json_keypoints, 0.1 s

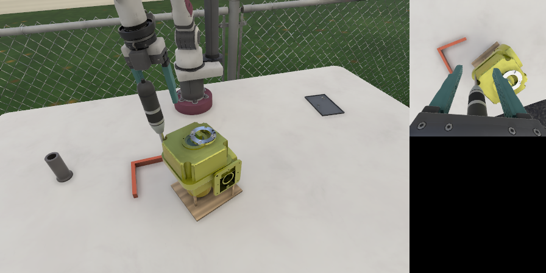R 370 -130 272, -5 13 -99, 39 92 10, 56. Camera 866 -125 561, -74 15 -65, 22 97 -4
{"arm": {"points": [376.2, -146.2, 390.4, 355.6, -165.4, 267.7, 385.3, -95.4, 275.5]}}

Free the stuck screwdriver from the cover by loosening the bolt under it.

{"arm": {"points": [378.6, -147.6, 390.4, 357.9, -166.7, 267.6, 387.6, -96.8, 275.5]}}
